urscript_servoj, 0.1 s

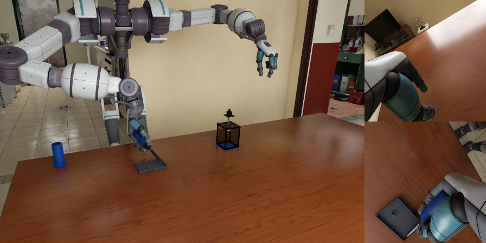R joints 85 41 -97 117 47 -65 -113, 613 -39 60, 76 32 -56, -56 -10 -82, 16, tips 21 38 153, 34 75 154, 9 74 155. L joints 90 111 -81 118 76 -44 27, 477 648 294, 0 0 -100, -98 -18 0, 19, tips 21 -31 153, 23 -85 155, 8 -54 93. Torso joints 502. Base. Camera 1620 -302 522, -87 36 -33, 39 92 0
servoj([1.4827, 0.7117, -1.6853, 2.0458, 0.8256, -1.1411, -1.9712]) # right
rq_move(220) # right
set_thumb([0.021, 0.038, 0.153]) # right
set_index([0.034, 0.075, 0.154]) # right
set_middle([0.009, 0.074, 0.155]) # right
servoj([1.5735, 1.9341, -1.4064, 2.0661, 1.3196, -0.7687, 0.4659]) # left
rq_move(215) # left
set_thumb([0.021, -0.031, 0.153]) # left
set_index([0.023, -0.085, 0.155]) # left
set_middle([0.008, -0.054, 0.093]) # left
set_torso([0.502])
set_base([0.000, 0.000, 0.0000])

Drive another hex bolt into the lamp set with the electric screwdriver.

servoj([1.4923, 0.7086, -1.6734, 2.0577, 0.8502, -1.1600, -1.9571]) # right
rq_move(251) # right
set_thumb([0.024, 0.058, 0.146]) # right
set_index([0.031, 0.060, 0.148]) # right
set_middle([0.009, 0.067, 0.152]) # right
rq_move(216) # left
set_thumb([0.022, -0.030, 0.153]) # left
set_middle([0.008, -0.055, 0.092]) # left
set_base([0.000, 0.000, -0.0001])
